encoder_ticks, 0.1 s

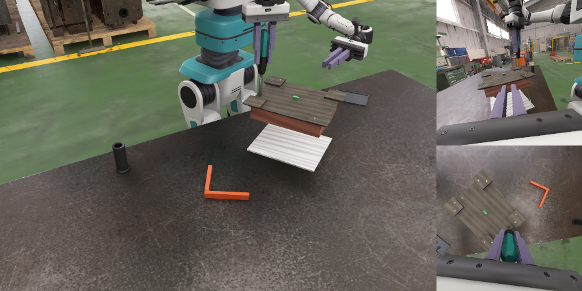R joints 115 55 -98 122 -75 94 102, 378 -227 316, 6 -5 -100, -58 -81 0, 27. L joints 26 42 -35 90 -51 66 -85, 448 70 222, -1 -99 -14, -100 1 0, 13. Torso joints 408. Base. Camera 1045 -1125 802, -56 58 -59, 72 69 0
3353,2670,932,3437,1190,3117,3212,27,2348,2520,1652,3067,1463,2793,1081,13,408,0,0,2048

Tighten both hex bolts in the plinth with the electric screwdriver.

3327,2691,966,3451,1174,3113,2928,0,2348,2520,1652,3066,1463,2793,1081,13,409,0,0,2048
